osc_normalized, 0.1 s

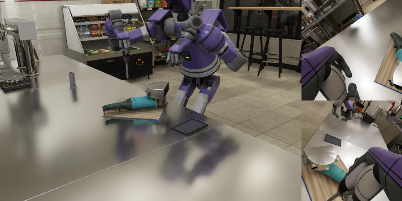R 482 -126 291, -2 5 -100, 52 86 3, 29, tips 15 22 124, 24 65 125, 7 66 126, -10 43 55. L 510 230 258, 0 -1 -100, -98 18 0, 7, tips 18 -32 106, 18 -63 108, 6 -44 74, -10 -40 66. Base. Camera 1600 978 572, -72 -60 -34, -63 77 -2

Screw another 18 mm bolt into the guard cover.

[0.000, 0.000, 0.000, 0.000, 0.000, 0.000, 0.70, 0.000, 0.000, 0.000, 0.000, 0.000, 0.000, 0.000, 0.000, 0.000, 0.000, 0.000, 0.000, 0.000, 0.000, 0.000, 0.000, 0.000, 0.000, 0.86, 0.000, 0.000, 0.000, 0.000, 0.000, 0.000, 0.000, 0.000, 0.000, 0.000, 0.000, 0.000, 0.026, 0.097, 0.000]
